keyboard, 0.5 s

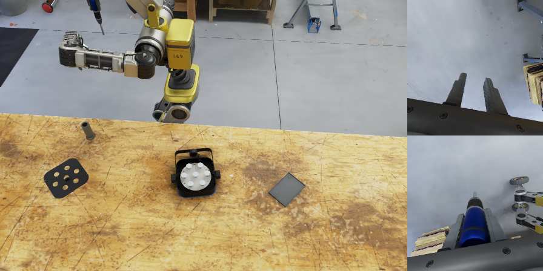R -615 956 1594, 0 100 0, 99 0 -12, 34. L -663 1111 1288, -11 98 18, -61 7 -79, 32. Base. Camera 1245, 0 81 59, 100 0 0

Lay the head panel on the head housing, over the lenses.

R> x10 L> d6 r6 s115 k1 q13 l2
